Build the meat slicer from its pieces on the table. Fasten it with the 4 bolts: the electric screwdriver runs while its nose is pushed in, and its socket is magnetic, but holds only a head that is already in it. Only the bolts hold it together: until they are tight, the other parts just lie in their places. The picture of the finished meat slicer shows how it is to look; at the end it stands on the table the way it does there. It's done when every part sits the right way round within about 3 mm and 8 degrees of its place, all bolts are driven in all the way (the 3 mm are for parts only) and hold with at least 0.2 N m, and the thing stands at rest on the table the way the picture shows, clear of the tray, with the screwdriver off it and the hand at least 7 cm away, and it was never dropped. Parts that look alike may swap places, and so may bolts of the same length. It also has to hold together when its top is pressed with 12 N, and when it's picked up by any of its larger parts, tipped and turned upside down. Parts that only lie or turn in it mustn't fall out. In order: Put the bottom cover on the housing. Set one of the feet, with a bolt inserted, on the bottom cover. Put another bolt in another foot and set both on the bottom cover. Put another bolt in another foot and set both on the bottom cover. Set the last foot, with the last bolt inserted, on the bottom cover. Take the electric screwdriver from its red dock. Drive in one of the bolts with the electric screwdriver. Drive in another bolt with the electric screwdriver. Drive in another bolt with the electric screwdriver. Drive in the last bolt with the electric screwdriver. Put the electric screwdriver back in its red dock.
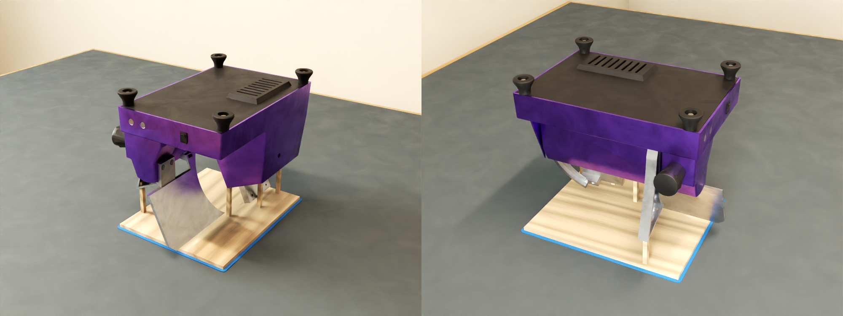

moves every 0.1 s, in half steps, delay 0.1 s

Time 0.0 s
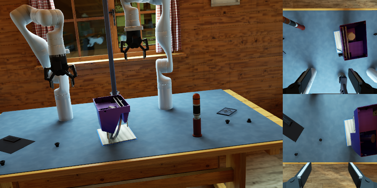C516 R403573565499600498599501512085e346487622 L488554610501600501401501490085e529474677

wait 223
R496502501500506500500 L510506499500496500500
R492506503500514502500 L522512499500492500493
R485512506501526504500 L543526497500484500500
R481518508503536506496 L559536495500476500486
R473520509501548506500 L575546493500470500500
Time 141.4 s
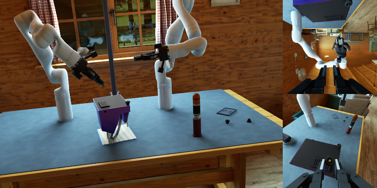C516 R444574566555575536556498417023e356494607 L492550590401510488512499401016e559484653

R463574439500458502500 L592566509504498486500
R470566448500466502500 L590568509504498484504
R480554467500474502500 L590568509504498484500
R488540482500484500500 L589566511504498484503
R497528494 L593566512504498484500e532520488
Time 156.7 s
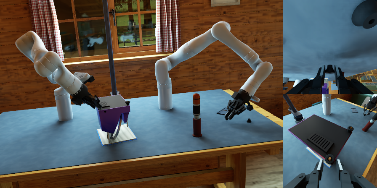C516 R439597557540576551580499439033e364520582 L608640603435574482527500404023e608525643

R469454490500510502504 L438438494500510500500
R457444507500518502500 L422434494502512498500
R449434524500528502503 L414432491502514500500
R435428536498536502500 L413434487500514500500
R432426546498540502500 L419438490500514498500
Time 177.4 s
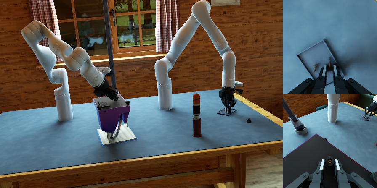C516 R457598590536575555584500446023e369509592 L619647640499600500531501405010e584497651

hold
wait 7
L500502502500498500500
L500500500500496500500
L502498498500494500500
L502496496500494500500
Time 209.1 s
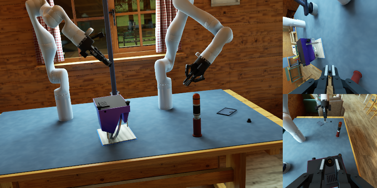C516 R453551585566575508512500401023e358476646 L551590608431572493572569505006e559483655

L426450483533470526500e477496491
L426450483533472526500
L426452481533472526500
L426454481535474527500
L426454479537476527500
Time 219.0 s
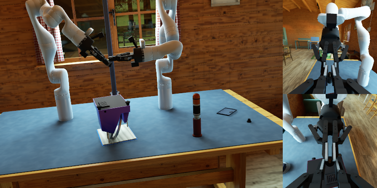C516 R453551585566575508512500401023e358476646 L458547588401505489489498599010e536482646

hold
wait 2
L506500499
L514498500
R500502502500498500500 L524498501
R499510506500492500500 L534496504
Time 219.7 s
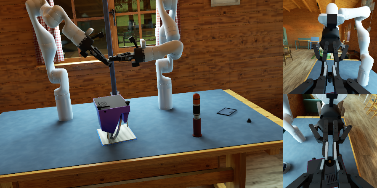C516 R453551585566575508513500401023e358476646 L460547587401505489489498599011e537482646

R500524514500482500500 L550494504
R503540527500468500500 L568494504498500498500
R505556539500454500500 L584492506496502498500
R506568547500444500500 L596498506491504493505
R506574551500440502500 L602514507481504488500
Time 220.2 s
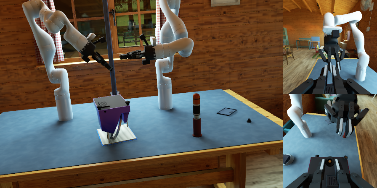C516 R454561592561575526539499408023e357482630 L477545589401507489489500599011e543482648

R505576555500438502500 L602528509472506480504
R503576555500436502500 L598544510463508473500
R502576551500440502500 L594552510458512469500
R504574547500446502500 L592560507458514469500
R505566539500456502500 L594564508458516467504
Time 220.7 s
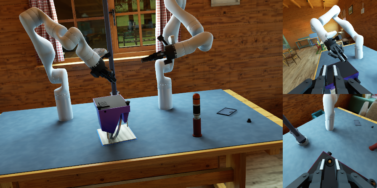C516 R456581606538575554582500443023e365496605 L503555591404525490498532595015e550483648

R505554527500468502500 L596564506458518467500
R504540515498482500500 L598562506458520467506
R501528508 L602560509460522467500
R500518504 L601556513460524467500
R500510498500500500500 L599554512462526467500
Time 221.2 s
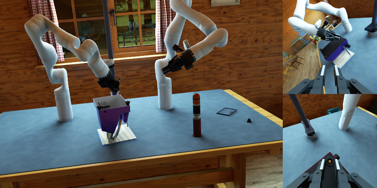C516 R457593611525576560592500461023e371501599 L526570593412546491523559577021e556486647

R498506498 L596554510464526467504
L594556508465528470500
L596558510467530470500e522514489
L595562512470532468500
R500500500 L596560510470534466504
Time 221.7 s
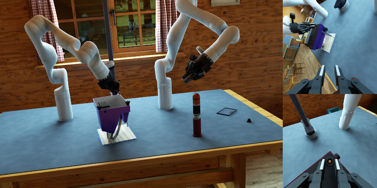C516 R457594611525576560592500461023e371502598 L552585596425566492556569545025e563488646

L596558510472538468500
L594558508474538469500
L594558506476538469500
L592558505478540469500
L596556508480542467500
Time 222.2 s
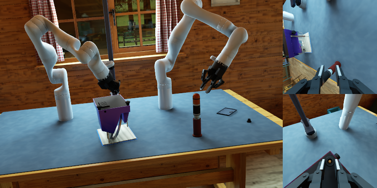C516 R457594611525576560592500461023e371502598 L578600598444583495583556504029e570492644

L598554508482544468505
L600554508484544470500
L600556506486544470500
L598556504488546470496
L596554504490546470500
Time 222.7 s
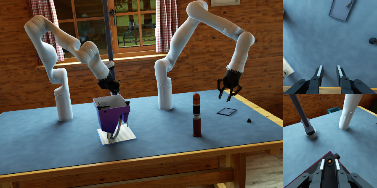C516 R457594611526576560592500461023e371502598 L604615600467594498587530462034e578497643

L596554506492546469500
L594550506494546471500
L584546506497542473500
L571540509499536478500
L552528506498526484500
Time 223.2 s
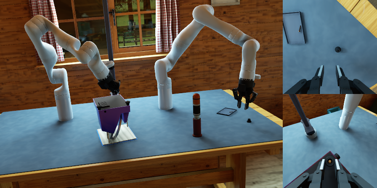C516 R457594611525576560592500461023e371502598 L631630602492600501566506425030e586504641

L533518506499514490500
L512508499499506494500
hold
L498498500
hold
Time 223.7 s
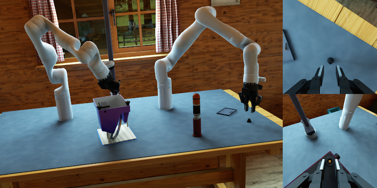C516 R457594611525576560592500461023e371502598 L637633603499600500558501419030e587505641

hold
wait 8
L500502500
L502508500
L502516500500500500497
L502526500500500500507e506512487
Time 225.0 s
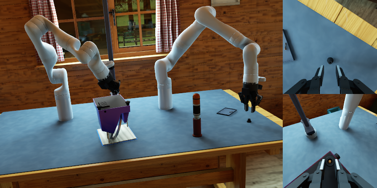C516 R457594611525576560592500461023e371502598 L637634603499600500558501419030e587505641

L502530500
L500534500
L502528500
L500524500
L500520500
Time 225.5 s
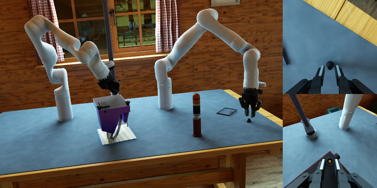C516 R457594611525576560592500461023e371502598 L637641603499600500558501419027e590508638

L498514500500500500503
L500508500
L500504500500500500496
hold
hold
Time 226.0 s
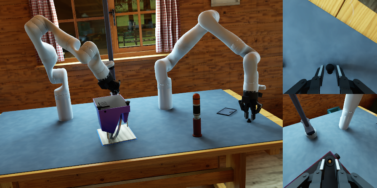C516 R457594611525576560592500461023e371502598 L637644603499600500558501419030e591510637

L500498500500500500470
hold
L500500500
hold
hold
hold
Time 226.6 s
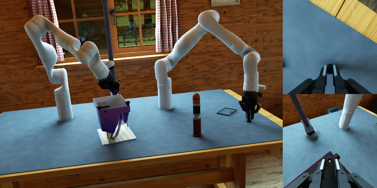C516 R457594611525576560592500461023e371502598 L637644603499600500558501419013e591510637

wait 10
R502500502
R505502509
R510502515
R514504520498498500500
R514504520
R510506517
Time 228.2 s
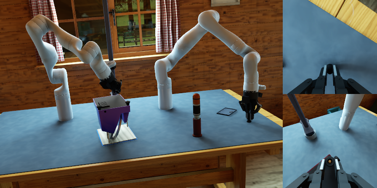C516 R460595614525576560593500462023e373502598 L637644603499600500558501419013e591510637

R507508511
R503510506
R502512502
R500510498
R500510498
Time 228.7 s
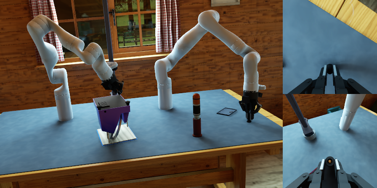C516 R461597617525576560593499462023e374502598 L637644603499600500558501419013e591510637

R500506500
hold
hold
hold
hold
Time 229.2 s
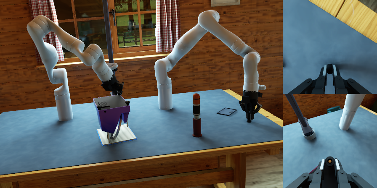C516 R461598616525576560592499462023e374503598 L637644603499600500558501419013e591510637

hold
hold
hold
hold
hold
R502502500
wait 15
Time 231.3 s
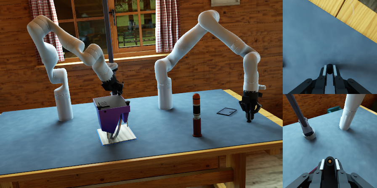C516 R461598616525576560593500462023e374503598 L637644603499600500558501419013e591510637

hold
hold
hold
hold
hold
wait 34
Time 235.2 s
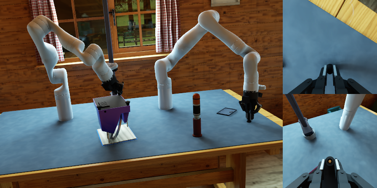C516 R461598617525576560593499462023e374503598 L637644603499600500558501419013e591510637

R500502500
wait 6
R500502500498500500515
R500502500498500500510 L500496500
R500502500500500500500 L500490502
R498500498 L502480502
R499492494 L500472502
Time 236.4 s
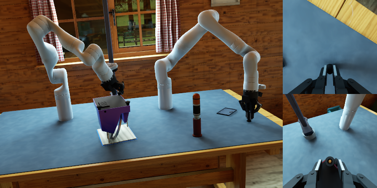C516 R461598617525576560593499462033e374503598 L637642603499600500558501419013e590509638

R496484485 L492464499500500502500
R492476481 L480458498499502506500
R489470476500504502500 L460452497499504512500
R489466474501508504500 L440444499498504518500
R489466476504518513500 L422442494497506524500
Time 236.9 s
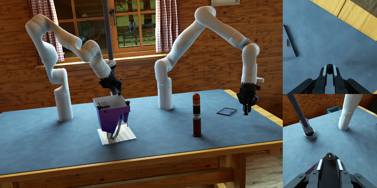C516 R459593612526576559592500460033e372501599 L631632602493600499557503418013e587504642

R493466479506528519504 L413440489497508526500
R496466483509538523500 L407438484497508528500
R494468485511546526500 L403434484496508530500
R494468485511548528500 L405436488494508530500
R492468485511548528500 L404440490494508530500
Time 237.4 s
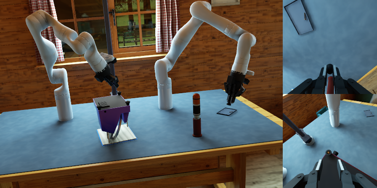C516 R456583606530578555569523431037e371494608 L605614599468595496548513413013e582496650

R492470485513548526500 L404442492494508530500
R490472487513550526500 L404440490494508530500e486486512
R490472487513550526503 L404438490492508529500
R490470485513550524500 L404438490492508531500
R492468485515550524500 L404440492492506529500
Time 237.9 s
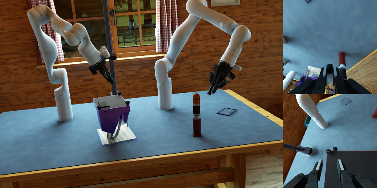C516 R453576603535579550529542414037e370488616 L582599597448585494539518410013e578492653

R492466485515550522500 L402440492492506529500
R494470487515548522497 L404440490492506529500
R494472487515550522500 L410440491492506529500
R493472489518550520500 L410438491490506529500
R492468487516550520500 L406436492490506529500
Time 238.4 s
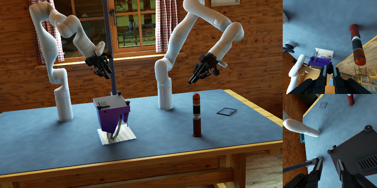C516 R450567600541580544474556422037e370483627 L554581595426567492528520406013e574488658

R492470485518550518500 L404436490490504529500
R496470487518550518500 L405436488490504529500
R494472485518550516500 L407438488490504529500
R496470485518548516505 L409438489491504527500
R492472485520548515500 L409440489489504527500
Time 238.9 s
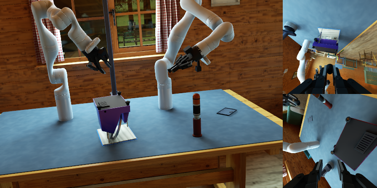C516 R447560597546580537438560449037e370480633 L532566592413548491520518404013e571486660

R492472487520548515500 L409442489489504527500
R490470485518550514500 L409450489491502527500
R492470485521548513500e507492525 L404460490491502527500
R492472485521548513500 L401474490489502527500
R492472485521548511500e511494524 L401486488489500527500
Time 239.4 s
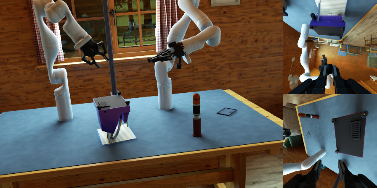C516 R445551594552580530416554499042e371478640 L504551589403523491512512401013e568485659

R494470485521548511500 L401492488489498527500
R492472485523548511503 L402496492491498525500
R495470489521546509500 L402496494491498523500
R494472487521546507500 L400498494489498523500e501526440
R494474487523546507495 L400500492489498525500
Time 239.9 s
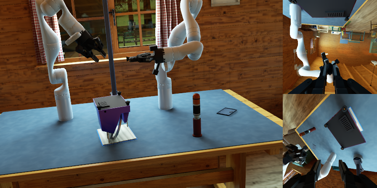C516 R444544591556580522420544541045e371477644 L481549587401502490510505401013e570489650

R492474487523546507500 L409500489491500523500
R494472487523544507500 L421498488494500519500
R494472487524546505500 L441498491494498513500
R494474487524546505500 L460502495497498510500
R494472487524546503500e512496518 L480504496
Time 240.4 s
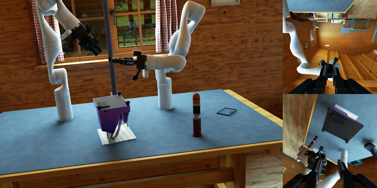C516 R443536588560579515445527579040e371476648 L460548585402484490510500401013e569499633

R492472485526548503500e522498519 L492504499500500502500
R496472487524546503500
R499478488522542501500
R505492493518534500500
R508504497512522501500
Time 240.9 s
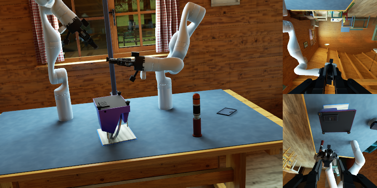C516 R442529585563578507482506598040e373475652 L459549584402482490510500401013e569501629

R516512502506510501500
R516520500
R516520500
R510516501500500500500
R506508501
